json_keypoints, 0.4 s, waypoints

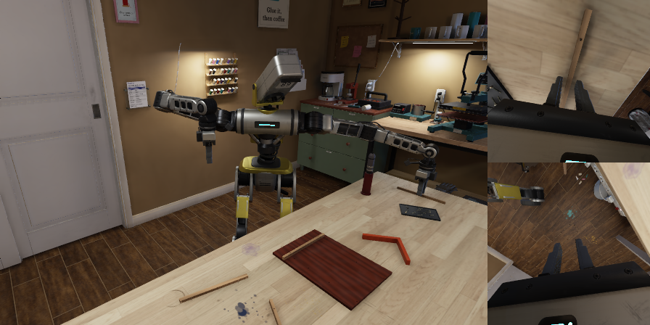R 384 -225 257, 0 0 -100, 97 26 0, 27. L 118 755 22, 0 0 -100, -72 69 0, 24. Base. Camera 1501 5 679, -93 -8 -36, -8 100 0
{"right": {"points": [384.2, -225.6, 377.3, 361.4, -231.4, 257.3, 407.1, -219.3, 257.3]}, "left": {"points": [117.2, 755.0, 142.4, 101.5, 770.4, 22.4, 133.5, 739.7, 22.5]}, "base": [0.0, 0.0, 0.000]}

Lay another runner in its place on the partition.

{"right": {"points": [384.2, -225.6, 376.9, 361.3, -231.4, 256.9, 406.9, -219.4, 256.9]}, "left": {"points": [117.0, 755.1, 137.0, 101.3, 770.5, 17.0, 133.3, 739.8, 17.0]}}
